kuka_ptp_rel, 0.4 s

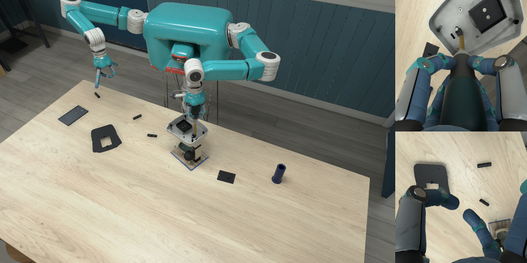R joints 85 92 -77 133 -77 82 148, 327 -330 300, 0 0 -100, 0 100 0, 12, tips 0 -12 111, 96 0 109, 0 13 112, -95 0 109. L joints 86 50 -66 96 -83 96 -46, 470 178 317, -2 0 -100, -34 -94 1, 22, tips 0 20 122, 17 0 123, 0 -16 123, -18 0 123. Torso joints 489. Base. Camera 1230 432 1079, -64 -21 -74, -30 96 -1

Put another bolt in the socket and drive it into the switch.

R: GRIP(12.0)
L: PTP_REL {A1 -0.17, A2 -0.08, A3 -0.09, A4 0.00, A5 -0.17, A6 -0.17, A7 0.00}
L: GRIP(7.7)
